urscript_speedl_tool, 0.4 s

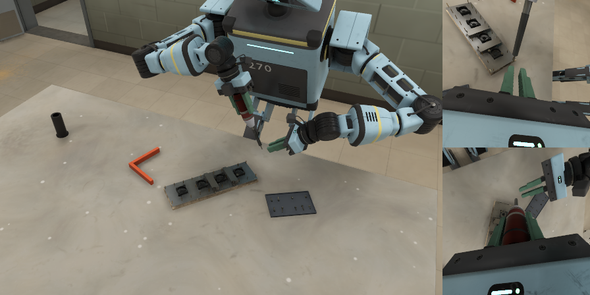R 74 676 1006, 39 90 -17, 75 -42 -50, 37. L 169 808 976, -73 62 29, 37 0 93, 11. Base. Camera 921, 0 64 77, 100 0 0

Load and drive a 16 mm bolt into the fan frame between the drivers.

speedl(in_tool([-0.201, -0.037, 0.024, 0.65, -0.09, -0.23]), a=5) # right
rq_move(193) # right
speedl(in_tool([0.031, -0.145, 0.153, 0.33, -0.12, -0.28]), a=5) # left
rq_move(229) # left
set_base([0.000, 0.000, 0.000])
